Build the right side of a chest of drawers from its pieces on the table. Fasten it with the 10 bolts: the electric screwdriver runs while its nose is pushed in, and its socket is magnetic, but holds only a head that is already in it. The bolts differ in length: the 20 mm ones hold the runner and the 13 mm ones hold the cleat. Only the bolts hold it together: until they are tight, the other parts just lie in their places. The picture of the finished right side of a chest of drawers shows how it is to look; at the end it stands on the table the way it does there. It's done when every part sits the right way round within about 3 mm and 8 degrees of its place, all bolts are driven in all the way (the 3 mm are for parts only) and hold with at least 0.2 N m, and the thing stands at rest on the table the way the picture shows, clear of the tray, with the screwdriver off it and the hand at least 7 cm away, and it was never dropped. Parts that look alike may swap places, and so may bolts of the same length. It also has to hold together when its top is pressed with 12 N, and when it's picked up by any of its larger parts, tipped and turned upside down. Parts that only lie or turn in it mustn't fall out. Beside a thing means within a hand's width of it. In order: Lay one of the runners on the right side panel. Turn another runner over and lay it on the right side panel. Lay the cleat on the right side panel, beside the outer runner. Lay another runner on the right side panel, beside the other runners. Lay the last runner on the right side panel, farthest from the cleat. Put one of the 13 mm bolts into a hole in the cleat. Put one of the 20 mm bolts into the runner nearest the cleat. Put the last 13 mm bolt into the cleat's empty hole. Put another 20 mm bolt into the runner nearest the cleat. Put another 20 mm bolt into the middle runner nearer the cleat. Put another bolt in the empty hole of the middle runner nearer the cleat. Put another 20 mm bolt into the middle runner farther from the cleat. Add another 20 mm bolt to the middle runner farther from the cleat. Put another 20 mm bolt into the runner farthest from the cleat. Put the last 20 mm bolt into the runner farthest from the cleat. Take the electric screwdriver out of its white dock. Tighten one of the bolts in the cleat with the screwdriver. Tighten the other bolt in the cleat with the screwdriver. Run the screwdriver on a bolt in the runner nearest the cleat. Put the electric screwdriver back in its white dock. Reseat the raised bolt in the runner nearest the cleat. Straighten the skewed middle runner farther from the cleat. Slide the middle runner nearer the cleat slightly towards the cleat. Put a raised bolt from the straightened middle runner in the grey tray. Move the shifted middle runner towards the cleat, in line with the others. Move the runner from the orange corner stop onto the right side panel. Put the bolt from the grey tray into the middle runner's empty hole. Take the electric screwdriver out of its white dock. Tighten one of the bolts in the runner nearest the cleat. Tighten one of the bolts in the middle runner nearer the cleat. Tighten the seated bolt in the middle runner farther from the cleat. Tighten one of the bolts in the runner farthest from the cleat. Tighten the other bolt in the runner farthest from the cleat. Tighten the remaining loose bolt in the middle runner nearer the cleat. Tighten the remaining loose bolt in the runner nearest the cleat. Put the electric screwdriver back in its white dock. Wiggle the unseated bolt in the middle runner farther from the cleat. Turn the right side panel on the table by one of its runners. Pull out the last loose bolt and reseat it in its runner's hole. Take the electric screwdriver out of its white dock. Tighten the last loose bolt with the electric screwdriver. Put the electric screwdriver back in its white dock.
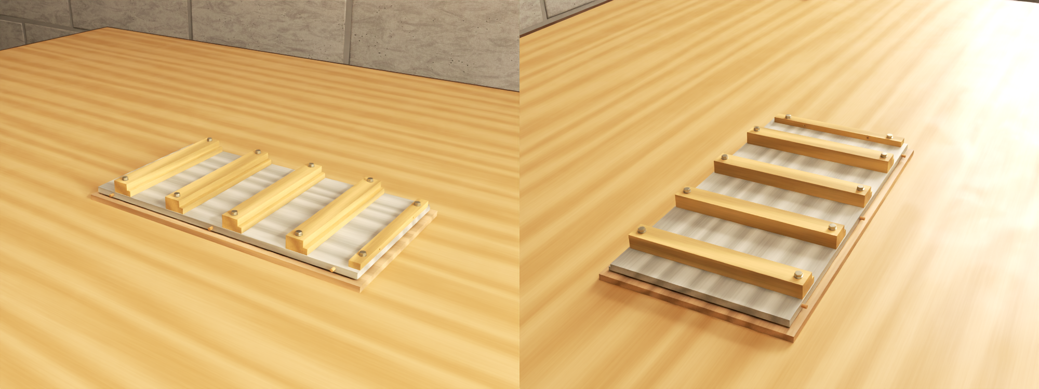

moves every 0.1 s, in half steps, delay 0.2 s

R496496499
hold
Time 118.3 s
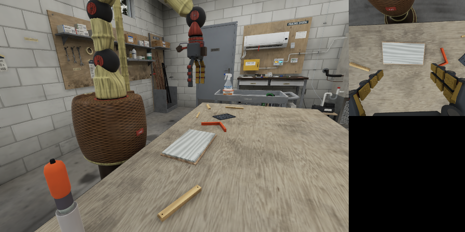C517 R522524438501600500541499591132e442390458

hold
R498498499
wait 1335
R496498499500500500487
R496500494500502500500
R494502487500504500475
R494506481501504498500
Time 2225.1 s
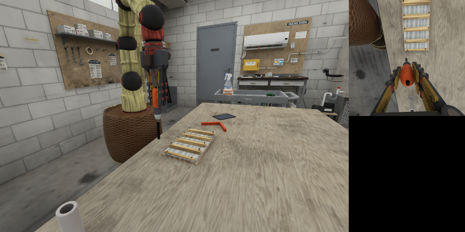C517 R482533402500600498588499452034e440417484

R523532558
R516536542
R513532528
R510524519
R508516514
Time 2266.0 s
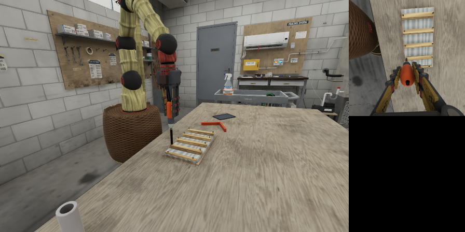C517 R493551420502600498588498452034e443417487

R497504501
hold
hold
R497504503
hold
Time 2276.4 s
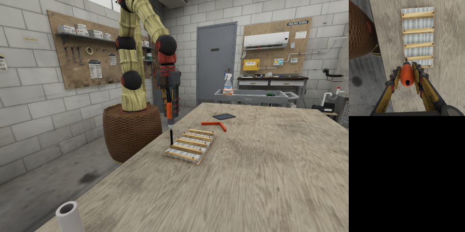C517 R492552420502600498588497452034e443418487

hold
hold
hold
hold
hold
hold
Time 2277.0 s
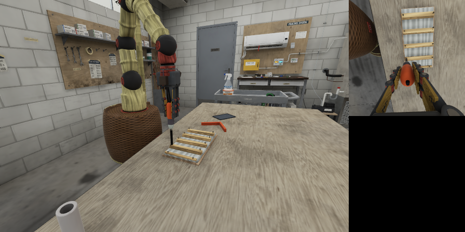C517 R492552420502600498588497452034e443418487

hold
hold
hold
hold
hold
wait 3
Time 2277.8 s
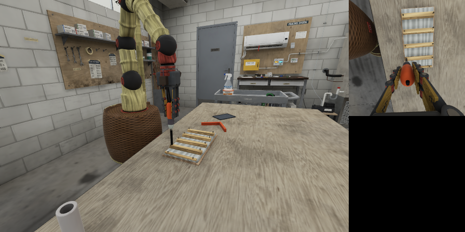C517 R492552420502600498588497452034e443418487

hold
hold
hold
hold
hold
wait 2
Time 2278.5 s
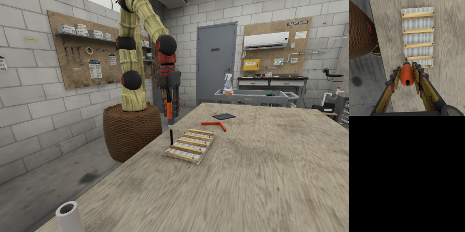C517 R492552420502600498588497452034e443418487

hold
hold
R499502504
R499498502
R507496498504500506500
R515496493508500514500
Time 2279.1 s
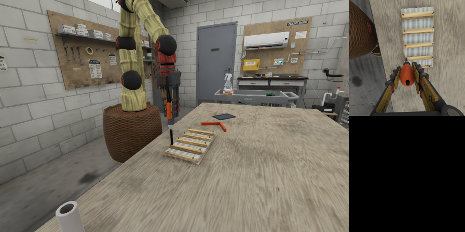C517 R493552420502600498588498452034e443417487

R526498488512500519500
R530498484513500522500
R533500481512500524500
R533502481511500521500
R530504484510500519500
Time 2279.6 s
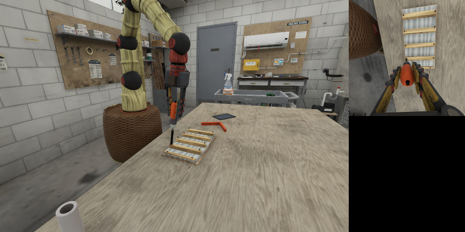C517 R498551418487599506587514452034e453421478

R524502488507500515500
R517496494505500510500
R510490497
R501482503
R496480505500500496500
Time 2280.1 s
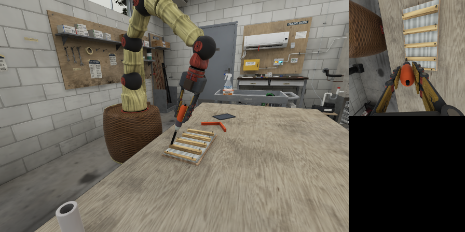C517 R505553413469594515582534455034e467429466

R492474514495500490500
R487472527492500486500
R484472547489500479500
R482476564487500473500
R480480569485500471500
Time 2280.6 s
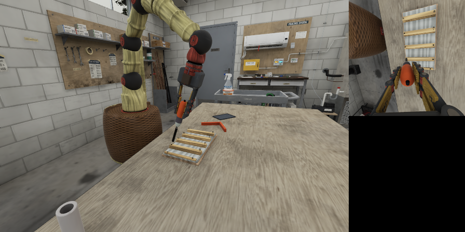C517 R504548416476596512584527454034e461424472

R481484566487500473500
R485494550491500479500
R490502531494500487500
R494508515498500495500
R498506506
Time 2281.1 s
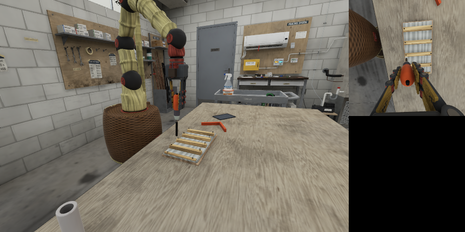C517 R500545432499600499588500452034e442416493

R500502500
hold
R497494501
hold
hold
